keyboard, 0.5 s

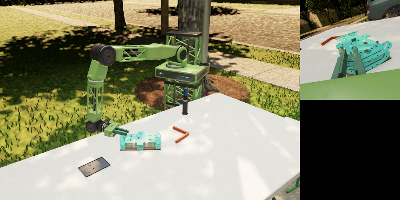R -158 824 1336, 94 6 -34, -34 -1 -94, 18. Base. Camera 1641, -1 41 91, 100 2 0

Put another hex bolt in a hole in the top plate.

> a4 r1 w1 x6
